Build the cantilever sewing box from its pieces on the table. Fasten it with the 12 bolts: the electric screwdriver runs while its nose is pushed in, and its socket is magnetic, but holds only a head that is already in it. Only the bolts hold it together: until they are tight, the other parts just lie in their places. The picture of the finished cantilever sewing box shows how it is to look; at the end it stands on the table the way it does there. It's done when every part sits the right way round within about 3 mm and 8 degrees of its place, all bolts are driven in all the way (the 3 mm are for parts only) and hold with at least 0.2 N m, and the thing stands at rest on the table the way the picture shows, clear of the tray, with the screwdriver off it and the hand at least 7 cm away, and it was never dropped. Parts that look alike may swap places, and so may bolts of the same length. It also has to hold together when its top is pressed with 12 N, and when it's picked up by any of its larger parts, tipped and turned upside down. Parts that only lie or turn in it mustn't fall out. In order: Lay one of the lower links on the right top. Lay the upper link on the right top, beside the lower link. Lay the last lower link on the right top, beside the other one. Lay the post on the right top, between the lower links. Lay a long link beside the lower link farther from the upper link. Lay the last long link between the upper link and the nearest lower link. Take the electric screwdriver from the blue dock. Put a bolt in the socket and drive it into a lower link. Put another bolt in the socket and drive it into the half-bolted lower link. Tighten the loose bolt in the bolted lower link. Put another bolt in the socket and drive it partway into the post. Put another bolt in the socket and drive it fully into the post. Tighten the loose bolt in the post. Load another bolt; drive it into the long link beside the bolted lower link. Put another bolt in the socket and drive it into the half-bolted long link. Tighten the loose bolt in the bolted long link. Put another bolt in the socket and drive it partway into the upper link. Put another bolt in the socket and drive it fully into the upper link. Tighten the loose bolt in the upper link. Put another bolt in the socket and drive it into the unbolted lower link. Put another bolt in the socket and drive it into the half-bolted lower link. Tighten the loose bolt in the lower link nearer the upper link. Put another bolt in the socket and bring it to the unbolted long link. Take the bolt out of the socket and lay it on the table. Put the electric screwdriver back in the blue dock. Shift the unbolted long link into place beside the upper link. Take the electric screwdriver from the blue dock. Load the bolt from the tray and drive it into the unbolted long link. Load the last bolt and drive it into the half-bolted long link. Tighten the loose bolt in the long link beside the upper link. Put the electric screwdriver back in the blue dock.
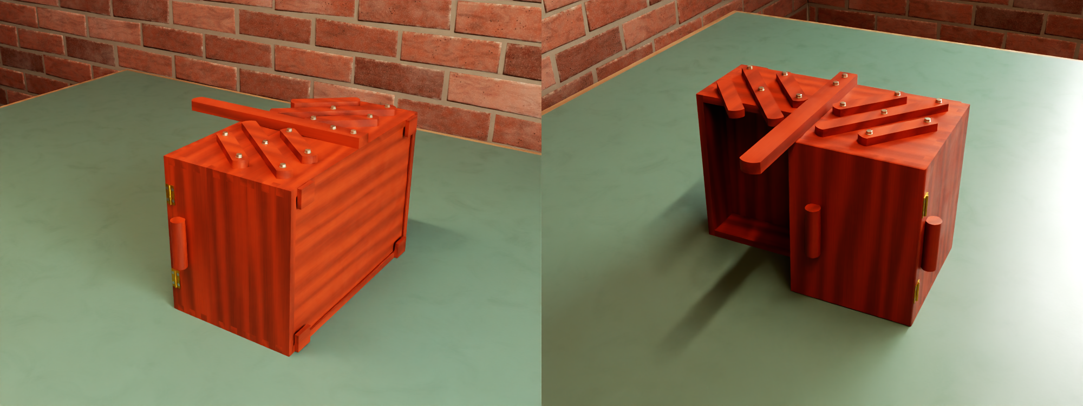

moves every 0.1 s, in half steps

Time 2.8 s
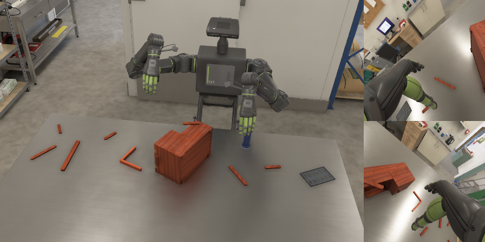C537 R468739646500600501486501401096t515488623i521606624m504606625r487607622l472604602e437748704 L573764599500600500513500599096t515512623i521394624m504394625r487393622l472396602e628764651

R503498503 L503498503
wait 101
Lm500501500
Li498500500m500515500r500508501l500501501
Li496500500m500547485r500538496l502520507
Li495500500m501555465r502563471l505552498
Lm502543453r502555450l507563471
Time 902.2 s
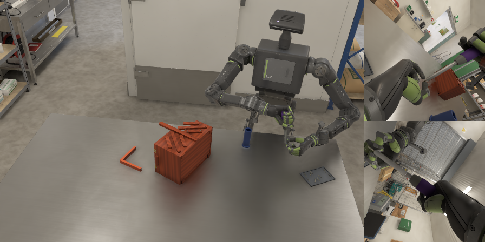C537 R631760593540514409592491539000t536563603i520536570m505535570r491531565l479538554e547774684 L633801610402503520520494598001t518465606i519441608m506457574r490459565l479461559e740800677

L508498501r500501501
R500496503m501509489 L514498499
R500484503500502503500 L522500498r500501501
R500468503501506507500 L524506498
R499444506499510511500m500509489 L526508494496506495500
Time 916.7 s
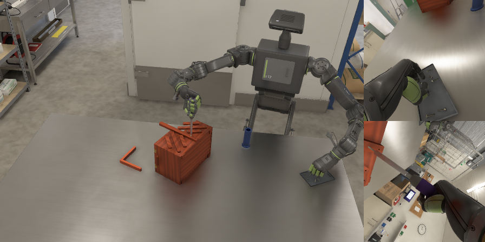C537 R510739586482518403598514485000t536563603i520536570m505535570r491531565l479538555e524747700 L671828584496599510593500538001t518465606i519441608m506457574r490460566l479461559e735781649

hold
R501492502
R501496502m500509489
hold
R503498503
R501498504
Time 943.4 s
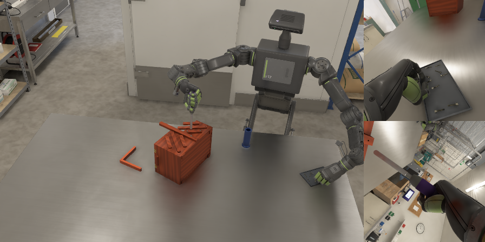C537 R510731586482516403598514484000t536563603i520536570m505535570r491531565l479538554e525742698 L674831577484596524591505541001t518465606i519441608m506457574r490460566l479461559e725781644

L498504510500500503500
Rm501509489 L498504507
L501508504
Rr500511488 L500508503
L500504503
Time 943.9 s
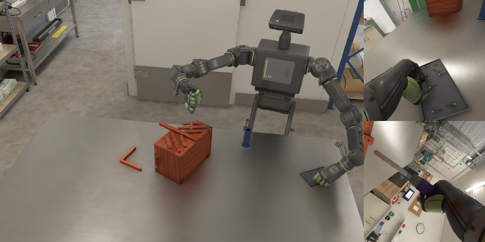C537 R510731586482516403598514484000t536563603i520536570m506535570r491532565l479538554e525742698 L674833577483595524591506541001t518465606i519441608m506457574r490460566l479461559e725783645

Rm500509489 L500502503
L501502502
L501504502
Rr499511487l501499500 L500498503
hold
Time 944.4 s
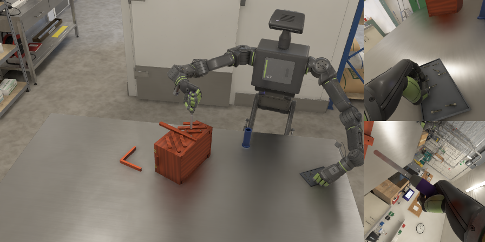C537 R510731586482516403598514484000t536563603i520536570m506535570r491532565l479538554e525742698 L674834578483595524591506541001t518465606i519441608m506457574r490460566l479461559e725783645

L501498502t500500501
Rm499509489
hold
Lt499500501
Rr498511488
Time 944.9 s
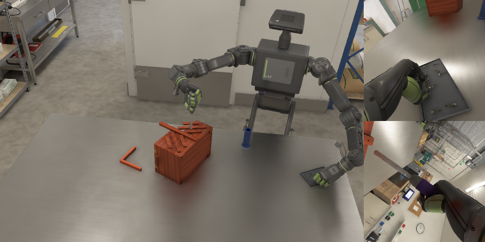C537 R510731586482516403598514484000t536563603i520536570m505535569r491532565l479537554e525742698 L674834578483595524591506541000t518464606i519441608m506457574r490460566l479461559e725783645

Rl501501501
hold
Rl500501501
Ri502508487
Rm500509489r499511487 L503500503498502501500
Lt500500499i500501500
Rl501500500 L500502503500502500500t500497498i500504498m500500499r500500499l500500499
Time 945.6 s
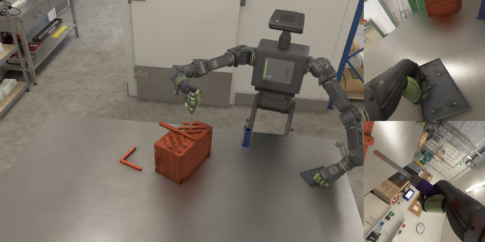C537 R510731586482516403598514484000t536563603i520536570m505535570r491532565l479538555e525742698 L674834578483595524591506541000t518463606i519442608m506457574r490460566l479461559e725783645

Lt500494497i501507497m500500497r500500497l500500497
Rl501500499 Lt501492497i502508496l501500497
L501498502i501506497m500500497r500500497
Lt500498500i500502500m500500497r500500497l501499498
Lt500495498i500505498m500500497l500500498
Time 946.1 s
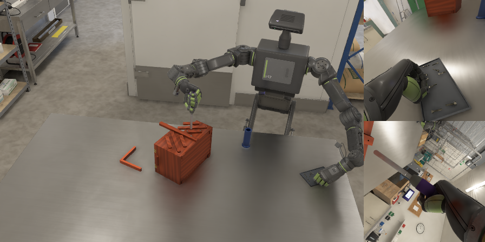C537 R510731586482516403598514484000t536563603i520536570m505535569r491531565l479538554e525742698 L674834578483595524591506540000t518459605i519446606m507457569r490460562l479460555e725783644

Rl501499500 Lt501491495i502509495m500500497r500500497l500500498
Lm500500497r500499497l500500498
Lt501489494i502511494m500500497l500499498
Rm501509489 Lm500500497r500499497l500499498
Lm500499498r500499498l500499498
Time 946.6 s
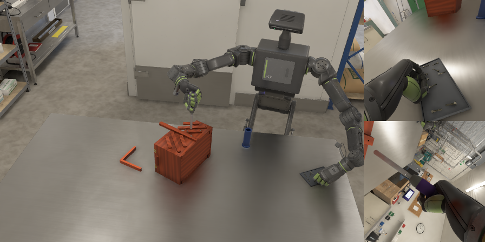C537 R510731586482516403598514484000t536563603i520536570m506535569r491531565l479537555e525742698 L674834578483595524591506540000t518459605i520447607m507457564r490459558l479459552e725783644

Ri501508488r499511487 Lm500499498
Rm500509489l500501500 Lm500499499r500499499l500499499
Lm500499499r500499499
hold
Lr499499499
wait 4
Rm499509489
Rl501499500
hold
hold
hold
Rm500509489
Rr499512488
hold
R505496503l500500499
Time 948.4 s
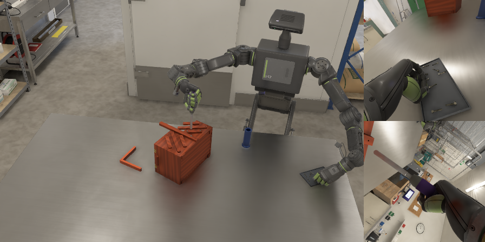C537 R510731586482516403598514484000t536563603i520536570m505535569r491532565l479537555e525742698 L674834578483595524591506540000t518459605i520447607m507455563r490457556l478458551e725783644

R518498503502498499500 L500496503t502489493
R535500505502496499500 L500492503
R556498508500494497500 L501486502
R574498508500494497500l500501500 L500476503500498500500
R591498510499492496500 L497458505503494503500
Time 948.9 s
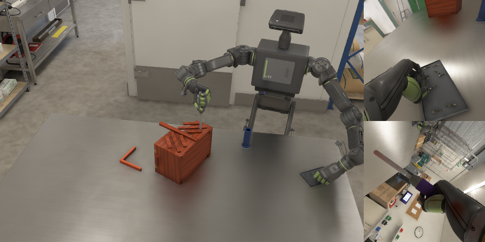C537 R524731586487517402599512488000t536563603i520536570m505535569r491532565l479538554e523746701 L674831578483595525591506541000t518459605i520447607m507455563r490457556l478458551e726782644

R606498509499490496500 L490444510508488506500
R609500509501490494500 L483450517515480511500
R609500509501488494500l501500501 L475466523518472516500
R611502509501488494500 L472474526521466519500
R610502510500488497500 L470476527521466519500
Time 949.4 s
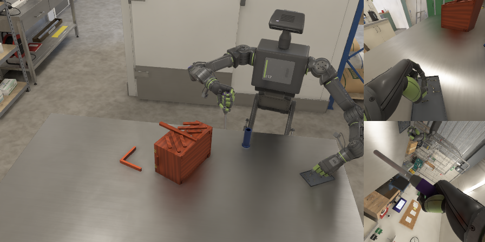C537 R554732588497517401600508498000t536563603i520536570m505535569r491532565l479538555e522750702 L667820583464587532578509563000t518459605i520447607m507455563r490457556l478458551e732783649

R610500510500488497500 L470478527521466519500
R606500509501490494500r499511487 L470480530522468518500
R609502509501490494500 L469480531522468521500
R607502510501490494500m501509489 L469480528523468522500
R608500512501488494500l501499500 L469482531523470525500e521508529
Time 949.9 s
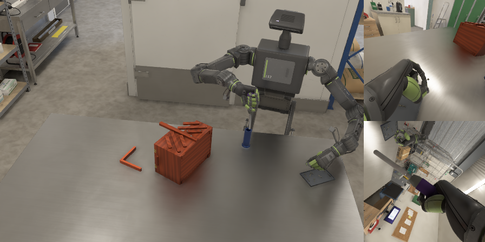C537 R581733589506517402600504507000t536563603i520536570m505535569r491532565l479538555e526750697 L659815590441573534556506583000t518459605i520447607m507455563r490457556l478458551e739787658

R605500511499488496500 L469484531520472525500
R607500510499488496500 L466486534522474526500
R606500509501490494500m500509489 L464488535523478531500
R604500510501490494500 L464490535520480533500
R607504510501488494500 L462492536518482534500
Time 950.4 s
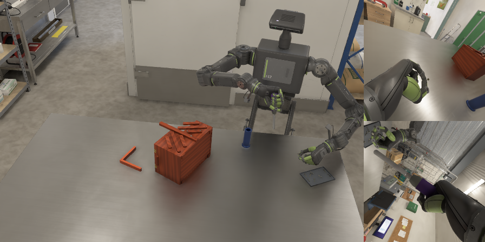C537 R613735591518515403598499518000t536563603i520536570m506535569r491531564l479537555e533748688 L648811599416545530533499594000t518459605i520447607m507455563r490457556l478458551e743792667

R599520509501486494500 L462494536519484536500
R583542509499482493500l500501500 L460498536518486537500
R549572509500480490500 L460498536515486537500
R519590508500478490500m499509490 L460494536517486536500
R505584506499482493500 L466488531514488530500
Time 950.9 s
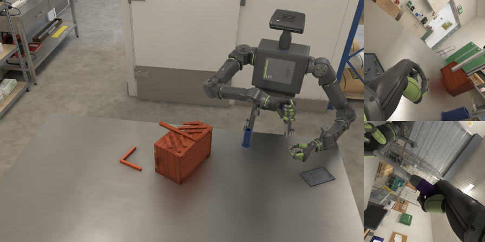C537 R629752592535513407594492534000t536563603i520536570m505535569r491532564l479538554e543763682 L637809608403509522522492597000t518459605i520447607m507455563r490457556l478458551e737804679

R504560505499486493500 L474482522511492522500
R503532503 L486482511505496512500
R503518503 L492486506501498504500
R501504502 L497490503
R500502503501500502500 L498490501
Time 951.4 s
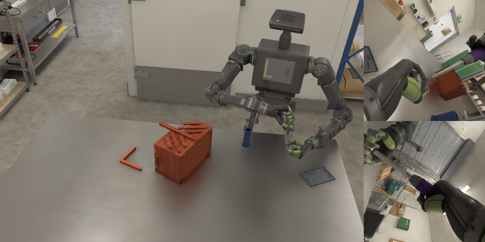C537 R631759593540511409592490538000t536563603i520536570m505535569r491532564l479538554e547774684 L634805609402501519519491598000t518459605i520447607m507455563r490457556l478458551e734807683

hold
hold
Rr499511488l501499500
hold
hold
hold
Rm500509489
hold
hold
hold
Rl500501500
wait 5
Rm501509490
hold
Rl501499500
hold
Rm500509490
hold
hold
hold
hold
Rm499509490l500501500
Lt503489494
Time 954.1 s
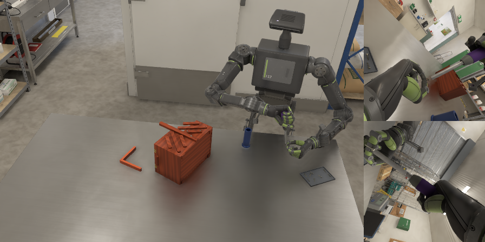C537 R630759593540512409592490539000t536563603i520536570m505535569r491532564l479538554e547774684 L634805609402501519519491598000t518459605i520447607m507455563r490457556l478458551e735806682

hold
Lt503489493
hold
hold
Rr498511488
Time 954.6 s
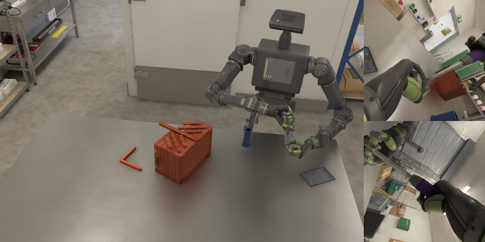C537 R630759593540512409592490539000t536563603i520536570m505535569r491532564l479538554e547774684 L634805609402501519519491598000t519459606i520447607m507455563r490457556l478458551e735806682

hold
Rl501499500
hold
hold
Rm500509489
hold
Rr499512488
hold
Rm501509490
hold
hold
Rl501501500
hold
Rr499511488
Rm500509489
hold
hold
Rm499509489
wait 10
Rm500509489
hold
hold
hold
hold
hold
hold
hold
Rm501509490 Lt501489493
hold
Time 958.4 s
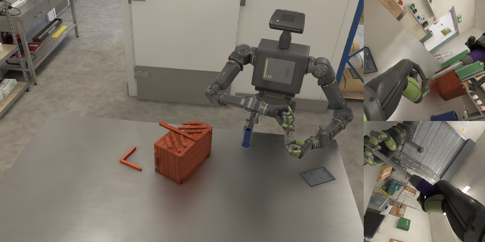C537 R630759593540512409592490539000t536563603i520536570m506535569r491532565l479538554e547774684 L634805609402501519519491598000t519459606i520447607m507455563r490457556l478458551e735806682

hold
hold
hold
Rm500509489
hold
hold
Rr500511488l501500501
Rm499509489
hold
Rr499511488
hold
hold
Rl501500500
hold
hold
hold
hold
Rm500509489r498511488
hold
hold
hold
hold
hold
hold
hold
hold
Rr499511487
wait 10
Rm501509489
hold
hold
hold
hold
hold
Rm500509490
Rr500511488
hold
Rm499509489
Rr499511488
hold
hold
hold
hold
hold
hold
hold
Rr498511488
hold
L497496503500500497500
